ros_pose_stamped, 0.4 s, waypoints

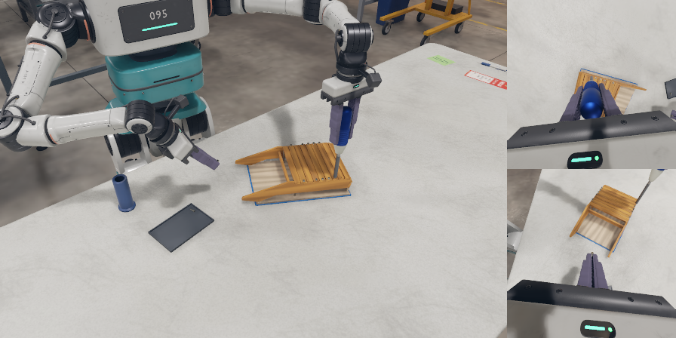R 424 2 123, 0 64 -77, 100 0 0, 2. L 588 297 206, 1 0 -100, 3 -100 0, 37. Base. Camera 1227 -339 809, -67 39 -63, 51 86 0
right_pose: {position: {x: 0.4237, y: 0.0016, z: 0.1229}, orientation: {x: -0.666, y: -0.664, z: -0.239, w: 0.240}}
right_gripper: {position: 0.0017}
left_pose: {position: {x: 0.5878, y: 0.2967, z: 0.2058}, orientation: {x: 1.000, y: 0.016, z: 0.007, w: 0.000}}
left_gripper: {position: 0.0372}
base: {forward: 0.0000, left: 0.0000, turn_left: 0.000}

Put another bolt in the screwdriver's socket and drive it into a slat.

right_pose: {position: {x: 0.4240, y: 0.0018, z: 0.1226}, orientation: {x: -0.666, y: -0.664, z: -0.239, w: 0.240}}
right_gripper: {position: 0.0000}
left_pose: {position: {x: 0.5880, y: 0.2972, z: 0.1999}, orientation: {x: 1.000, y: 0.016, z: 0.007, w: 0.000}}
left_gripper: {position: 0.0272}
base: {forward: -0.0001, left: 0.0000, turn_left: 0.000}
